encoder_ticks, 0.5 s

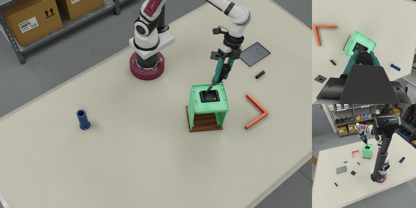R joints -20 16 89 -49 88 7, 406 50 1066, 17 -34 -92, -15 -94 32, 35. Camera 899 -643 2135, -43 33 -84, 61 79 0
1820,2226,3059,1488,3053,2132,35

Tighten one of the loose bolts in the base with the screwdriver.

1793,2278,2992,1437,3129,2109,0
